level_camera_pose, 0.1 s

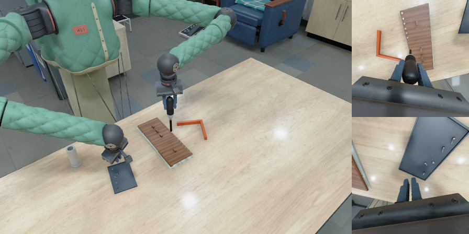R -271 877 763, -10 94 31, -51 22 -83, 7. L -44 742 948, 0 100 -1, -99 0 -14, 32. Base. Camera 1693, -2 65 76, 100 2 0
R432719441490594531449522417007 L489685487500600499401500486032 B500500500

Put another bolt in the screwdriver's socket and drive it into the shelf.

R428721438478594527435507424009 L489685487500600499401500486000
